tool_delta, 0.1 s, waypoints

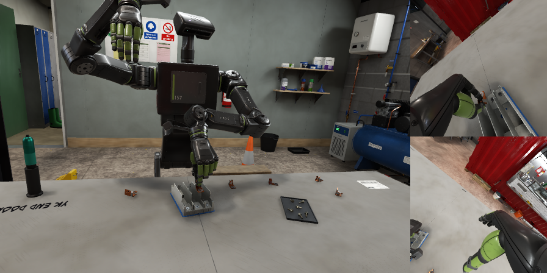R -194 -27 696, 0 100 0, 22 0 -98, 96, tips 15 -12 123, 21 106 124, 4 106 125, -13 107 122, -28 104 102. L -1 345 737, 0 100 1, -36 -1 93, 0, tips 15 -36 125, 16 -56 126, 6 -45 66, -10 -42 58, -22 -41 53. Base. Camera 441, 2 25 97, 100 -6 0

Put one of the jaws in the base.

R500500500 L540501507501501501501t501493498i501507498m500500500r500501501l500500500 B500499500
